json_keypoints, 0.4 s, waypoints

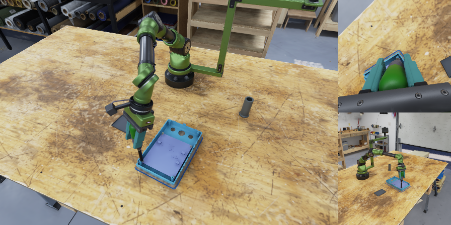R 593 44 942, 29 -16 -94, -50 -87 0, 37. Camera 924 304 1481, -65 -26 -72, -36 93 -2
{"arm": {"points": [558.7, 63.2, 1055.4, 607.5, 68.4, 942.3, 579.0, 19.2, 942.0]}}

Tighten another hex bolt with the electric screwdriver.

{"arm": {"points": [560.1, 63.3, 1044.8, 606.0, 64.0, 931.4, 582.2, 22.9, 931.4]}}
